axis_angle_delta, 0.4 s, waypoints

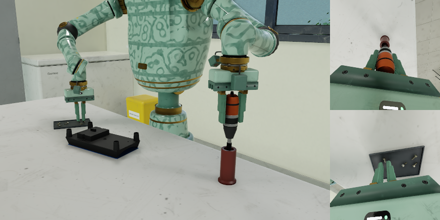R 391 -103 30, 0 0 -100, 95 -31 0, 10. L 334 603 174, 0 0 -100, -86 50 0, 37. Base. Camera 968 1070 395, -64 -72 -25, -75 66 0

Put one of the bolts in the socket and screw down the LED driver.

right position: 0.0 0.0 -1.6; rotation: 0.14 -0.44 -0.89 0.2
left position: 0.1 0.1 6.6; rotation: -0.98 0.18 0.03 0.2; gripper: 2.7
base: 0.0 0.0 0.0
